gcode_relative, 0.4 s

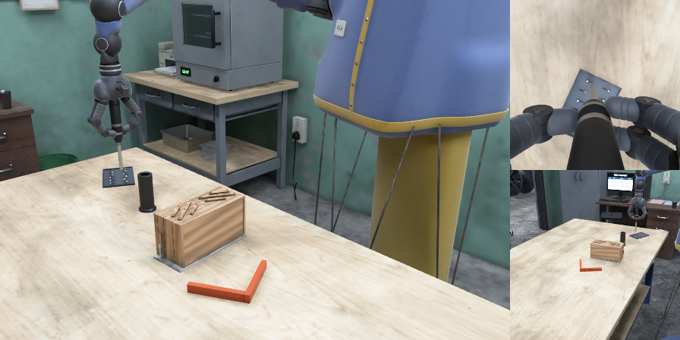R 735 -328 161, 0 2 -100, 97 24 1, 19, tips 0 -25 159, 15 18 160, -15 15 161. Base. Camera 939 1100 593, -39 -85 -37, -91 41 0

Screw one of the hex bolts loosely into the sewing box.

G91 G1 X-8.4 Y-4.9 Z-16.1 A-0.2 B-0.3 C-16.1 S4.0
